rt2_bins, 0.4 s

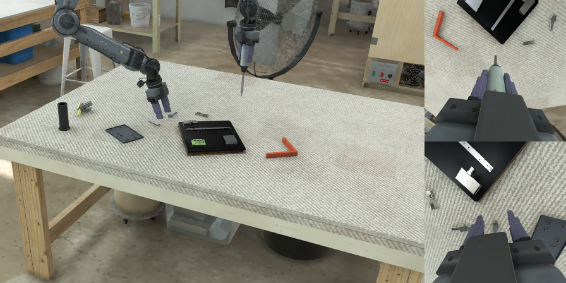R 297 -41 836, 21 20 -96, 39 -92 -11, 54. L 459 258 1071, 0 1 -100, -100 0 0, 35. Base. Camera 1823 -1162 1663, -66 61 -45, 66 75 6

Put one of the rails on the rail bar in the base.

0 94 128 114 95 164 90 96 128 128 128 128 128 128 254 128 128 128
